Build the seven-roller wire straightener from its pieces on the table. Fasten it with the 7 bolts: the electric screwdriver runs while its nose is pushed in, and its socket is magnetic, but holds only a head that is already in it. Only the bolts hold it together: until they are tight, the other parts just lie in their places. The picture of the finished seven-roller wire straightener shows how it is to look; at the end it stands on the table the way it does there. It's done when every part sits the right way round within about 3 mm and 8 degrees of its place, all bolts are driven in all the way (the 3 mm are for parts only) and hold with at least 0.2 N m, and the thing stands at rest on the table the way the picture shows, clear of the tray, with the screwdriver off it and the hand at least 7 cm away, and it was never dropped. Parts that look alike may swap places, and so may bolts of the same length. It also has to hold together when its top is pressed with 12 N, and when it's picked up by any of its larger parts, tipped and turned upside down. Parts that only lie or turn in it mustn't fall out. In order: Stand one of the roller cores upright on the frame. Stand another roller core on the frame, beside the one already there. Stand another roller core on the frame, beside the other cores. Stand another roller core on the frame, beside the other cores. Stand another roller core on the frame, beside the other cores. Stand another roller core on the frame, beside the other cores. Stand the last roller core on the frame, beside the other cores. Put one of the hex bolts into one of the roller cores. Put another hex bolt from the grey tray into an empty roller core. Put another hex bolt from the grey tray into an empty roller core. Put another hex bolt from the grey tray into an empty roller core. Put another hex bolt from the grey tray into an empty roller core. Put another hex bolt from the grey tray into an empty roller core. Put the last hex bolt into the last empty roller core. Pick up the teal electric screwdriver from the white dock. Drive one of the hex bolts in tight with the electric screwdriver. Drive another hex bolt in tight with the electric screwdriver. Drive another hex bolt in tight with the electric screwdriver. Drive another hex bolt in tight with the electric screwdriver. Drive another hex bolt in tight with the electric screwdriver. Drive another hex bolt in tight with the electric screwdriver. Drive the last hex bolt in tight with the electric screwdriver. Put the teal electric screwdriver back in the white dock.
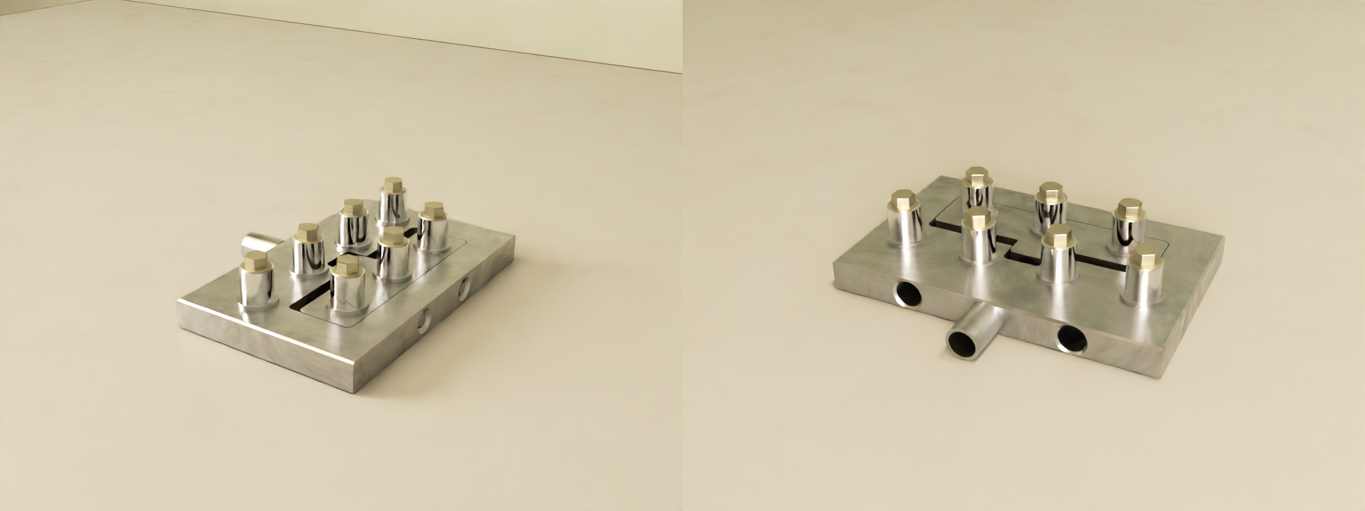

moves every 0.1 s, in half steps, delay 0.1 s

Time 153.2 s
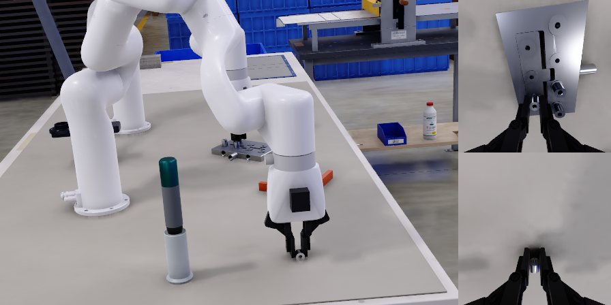C518 R521648550500600500600500508015e458527609 L496642723500600501431501427015e434517778

R499500498
L500500500500500500514
L500500500500500500509
hold
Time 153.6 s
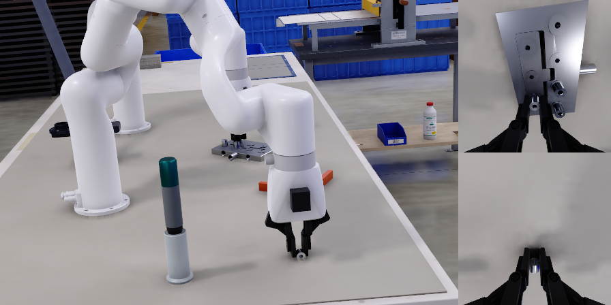C518 R521648550500600500600500508015e458527609 L496642723500600500431500427020e434517778

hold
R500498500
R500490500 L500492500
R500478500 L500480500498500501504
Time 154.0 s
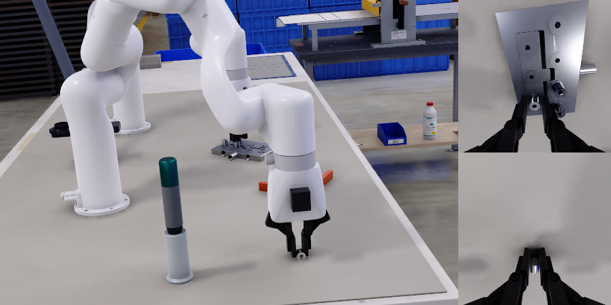C518 R521648551500600500600500508015e458527610 L496642723500600501431500427024e434517778

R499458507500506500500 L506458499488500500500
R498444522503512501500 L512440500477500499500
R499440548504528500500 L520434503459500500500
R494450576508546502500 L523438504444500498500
